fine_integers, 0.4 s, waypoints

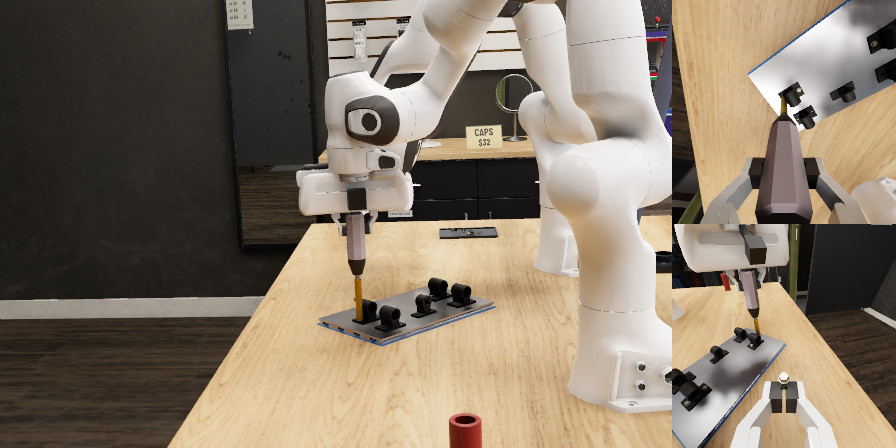R 507 -204 173, 23 95 -20, 97 -23 -1, 3. L 484 58 194, 0 -1 -100, -97 -24 0, 33. Camera 285 1830 600, 13 -97 -22, -99 -12 -5
50692,-20350,17271,-15472,-12151,-12552,274,48383,5795,19395,24689,-19331,57,3274

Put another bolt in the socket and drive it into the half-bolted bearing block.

51737,-15805,17310,-15518,-12098,-12636,47,48325,5845,19093,24676,-19333,-34,2270
